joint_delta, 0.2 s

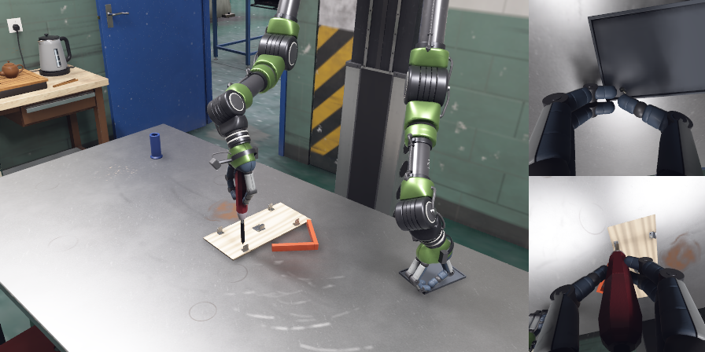R joints -18 23 61 36 -66 114, 592 8 185, -2 -1 -100, -26 -97 1, 19, tips 0 -18 145, 12 18 146, -12 17 145. L joints 29 17 38 -36 -77 -45, 387 461 9, 4 3 -100, -85 53 -2, 2, tips 0 10 129, 12 -9 130, -12 -9 130. Torso joints 827. Base. Camera 1408 800 836, -67 -59 -46, -67 75 2

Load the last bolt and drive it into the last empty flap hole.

R501507476505513488485t500518493i500482493m500485493 L500520454496521516499t500500500i500500500m500500500 B500500500
